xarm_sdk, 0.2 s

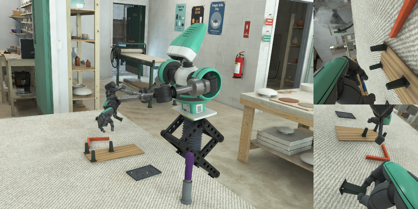R 459 -234 98, -22 19 -96, 64 77 0, 3, tips 16 33 124, 16 57 125, 7 45 63, -10 43 56, -22 42 51. L 623 75 123, -3 82 -58, -100 -2 2, 20, tips 15 -23 125, 15 -71 126, 6 -44 74, -10 -40 66, -21 -39 60. Base. Camera 1165 1543 686, -49 -84 -25, -87 49 5
right.set_servo_cartesian([459.4, -234.3, 98.1, 179.8, -16.9, 140.5])
right.set_gripper_position(23)
right.move_thumb(16.4, 33.3, 124.0)
right.move_index(16.4, 57.1, 125.4)
right.move_middle(6.6, 44.7, 62.9)
right.move_ring(-9.9, 43.0, 55.9)
right.move_little(-21.8, 42.0, 50.9)
left.set_servo_cartesian([622.6, 75.1, 122.8, 178.1, 54.8, -90.3])
left.set_gripper_position(173)
left.move_thumb(14.8, -22.7, 124.7)
left.move_index(15.4, -71.0, 125.7)
left.move_middle(5.8, -43.6, 74.0)
left.move_ring(-9.5, -39.9, 65.9)
left.move_little(-21.2, -39.2, 59.8)
base.move(0.0, 0.0, 0.0)

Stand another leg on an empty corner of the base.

right.set_servo_cartesian([436.8, -209.2, 98.1, 179.3, -4.9, 147.6])
right.set_gripper_position(0)
right.move_thumb(17.9, 45.2, 120.1)
right.move_index(17.8, 45.4, 121.7)
right.move_middle(6.6, 44.7, 62.7)
right.move_ring(-10.0, 43.2, 55.8)
right.move_little(-21.4, 42.0, 50.8)
left.set_servo_cartesian([622.6, 75.1, 122.9, 178.2, 54.8, -90.3])
left.set_gripper_position(172)
left.move_thumb(15.0, -22.4, 124.7)
left.move_index(14.9, -71.0, 125.6)
left.move_middle(5.7, -43.5, 74.0)
left.move_ring(-9.6, -39.9, 66.1)
left.move_little(-21.0, -39.2, 59.8)
